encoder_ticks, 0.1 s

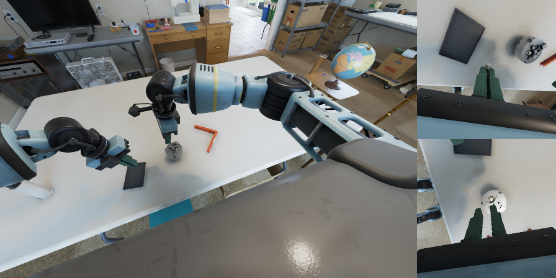R joints 104 14 -86 84 -96 81 -26, 518 14 162, 1 18 -98, 99 10 3, 16. L joints 115 44 -108 105 -83 57 65, 481 155 122, 0 -32 -95, 14 -94 32, 4. Torso joints 437. Base. Head -20 53. Camera 167 -25 580, 56 -21 -80, -34 -94 0
3236,2202,1074,2998,960,2975,1748,16,3354,2553,816,3244,1102,2695,2783,4,437,0,0,2048,1820,2652

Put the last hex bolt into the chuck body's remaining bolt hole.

3242,2212,1098,3014,981,2957,1543,16,3326,2567,853,3239,1122,2673,2556,0,437,0,0,2048,1821,2652
